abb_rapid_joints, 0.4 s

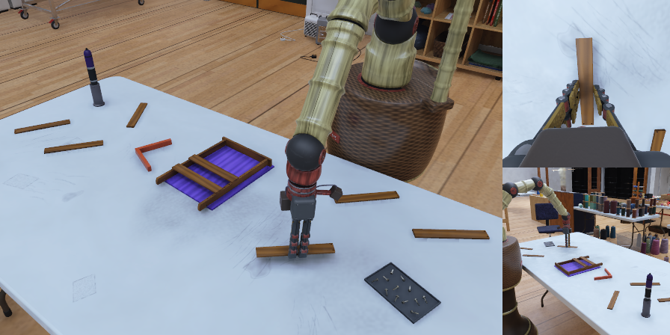R joints -39 44 25 72 0 39 56, 559 430 49, 1 0 -100, -28 -96 0, 30. Torso joints 255. Base. Camera 941 1106 828, -29 -76 -58, -93 36 0
MoveAbsJ [-39.1,44.5,24.7,71.8,-0.2,38.5,55.9], vmax, fine, tool0;
g_MoveTo 30.1;
Set_torso [255.0];
Set_base [0.0,0.0,0.0];

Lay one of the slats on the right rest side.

MoveAbsJ [-33.9,35.8,26.5,79.4,0.4,37.8,57.1], vmax, fine, tool0;
g_MoveTo 25.5;
